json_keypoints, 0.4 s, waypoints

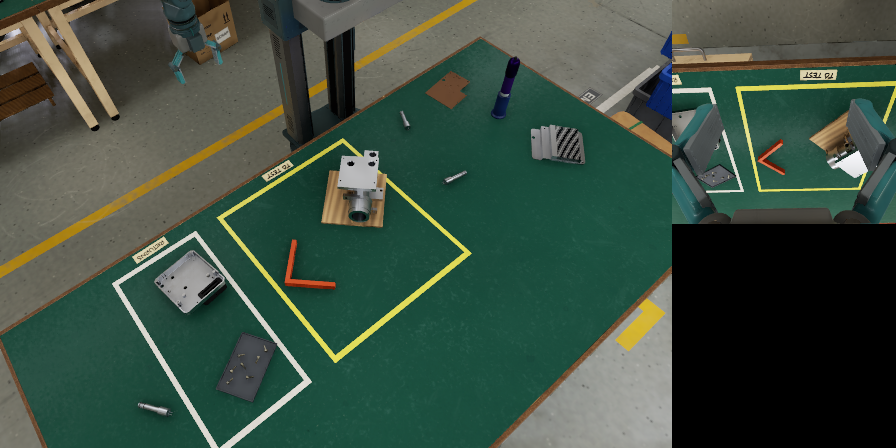R 244 -591 348, 0 0 -100, 0 100 0, 96. Base. Camera 1279 -927 1185, -45 31 -84, 62 78 -5
{"arm": {"points": [243.8, -591.1, 468.1, 243.9, -649.2, 348.2, 243.9, -533.3, 348.0]}, "base": [0.0, 0.0, 0.000]}

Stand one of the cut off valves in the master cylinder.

{"arm": {"points": [329.4, -520.7, 423.0, 342.6, -577.8, 303.3, 314.9, -465.2, 302.6]}}
